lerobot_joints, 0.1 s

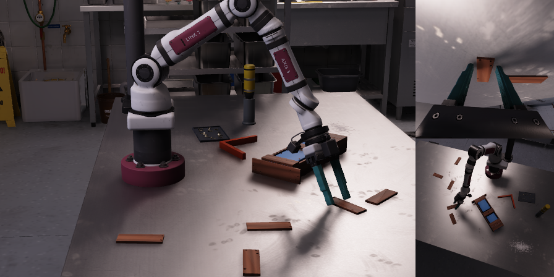R joints 18 49 105 -91 20 114, 445 -221 15, 28 -41 -87, 83 56 0, 46. Camera 49 -1636 621, 6 95 -30, 100 -6 -1
{"j1.pos": 18.0, "j2.pos": 49.0, "j3.pos": 105.1, "j4.pos": -90.6, "j5.pos": 20.4, "j6.pos": 114.4, "grip.pos": 58}

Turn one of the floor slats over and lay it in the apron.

{"j1.pos": 18.0, "j2.pos": 49.0, "j3.pos": 105.1, "j4.pos": -90.6, "j5.pos": 20.3, "j6.pos": 114.4, "grip.pos": 54}
